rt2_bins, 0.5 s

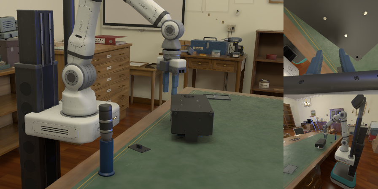R 458 -17 172, 0 0 -100, 86 -50 0, 35. Base. Camera 793 -1250 461, -33 91 -24, 94 35 3

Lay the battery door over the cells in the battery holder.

0 119 90 127 127 127 58 176 128 128 128
